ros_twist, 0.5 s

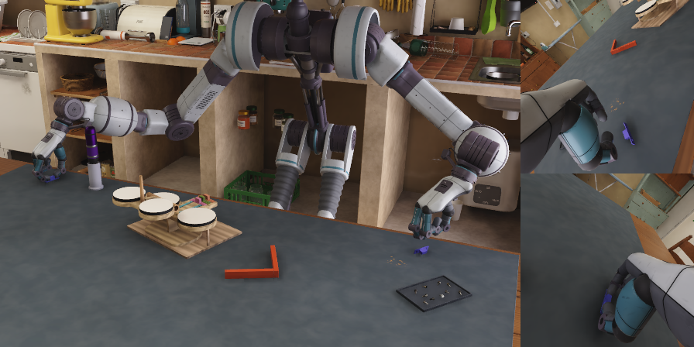R 521 -745 761, 0 0 -100, 96 -27 0, 5, tips 24 40 133, 27 76 135, 9 55 83. L 572 527 818, 0 0 -100, -82 58 0, 12, tips 24 -35 134, 26 -81 135, 9 -54 93. Base. Camera 2038 649 1547, -86 -35 -37, -38 93 0

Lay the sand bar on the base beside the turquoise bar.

right_twist: {linear: {x: 0.000, y: 0.006, z: 0.028}, angular: {x: 0.00, y: 0.00, z: 0.02}}
right_gripper: {position: 0.001}
right_thumb: {thumb_x: 0.000, thumb_y: 0.002, thumb_z: -0.001}
right_index: {index_x: 0.000, index_y: 0.000, index_z: 0.000}
right_middle: {middle_x: 0.000, middle_y: 0.000, middle_z: 0.000}
left_twist: {linear: {x: 0.000, y: 0.000, z: 0.000}, angular: {x: 0.00, y: 0.00, z: 0.00}}
left_gripper: {position: 0.012}
left_thumb: {thumb_x: 0.000, thumb_y: 0.000, thumb_z: 0.000}
left_index: {index_x: 0.000, index_y: 0.000, index_z: 0.000}
left_middle: {middle_x: 0.000, middle_y: 0.000, middle_z: 0.000}
cmd_vel: {linear: {x: 0.000, y: 0.000}, angular: {z: 0.000}}
